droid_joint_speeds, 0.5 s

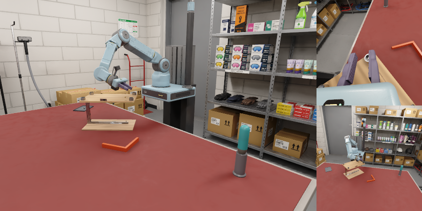R joints 5 57 23 88 32 78 22, 574 265 244, -31 88 -37, 94 34 1, 27. Torso joints 590. Base. Camera 1219 1221 450, -66 -71 -26, -73 68 1

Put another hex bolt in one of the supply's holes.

[0.14, -0.29, -0.22, 0.07, -0.42, 0.11, 0.07, 0.63, 0.000, 0.000, 0.000, 0.000]
